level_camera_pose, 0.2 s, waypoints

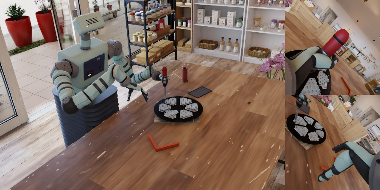R -82 791 1396, 1 100 0, 100 -1 -3, 81, tips 13 -11 103, 18 87 105, 3 89 105. L 76 812 1626, -11 -1 -99, -99 -9 11, 0, tips 29 -53 87, 17 -30 58, 4 -30 57. Base. Camera 1007, -3 48 88, 100 7 0
R479698599501600500600499497081t500500500i500500500m500500500 L519703657489499401401491511000t500500500i500500500m500500500 B500500500

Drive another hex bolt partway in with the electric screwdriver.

Ri500501499 L519703657489500401401491511000t499497498i501492489m500492491
